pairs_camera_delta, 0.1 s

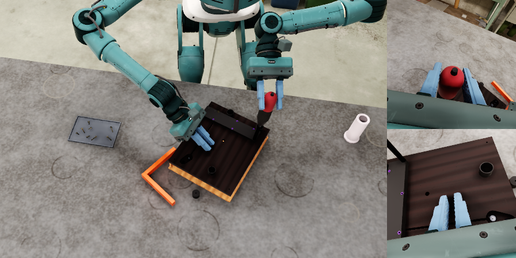R 43 45 1165, 62 68 40, -49 73 -48, 11. L 198 -62 1010, 1 100 -10, -100 1 -6, 34. Base. Camera 1830, 0 -54 -84

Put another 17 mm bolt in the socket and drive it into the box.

R: position x=-3 y=+12 z=+25 rotation rx=+2.2 ry=-2.3 rz=+1.4 grip=-1 | L: position x=+9 y=+2 z=+0 rotation rx=-0.2 ry=+0.3 rz=-1.2 grip=-24 | base forward=+0 left=+0 turn_left=+0.0
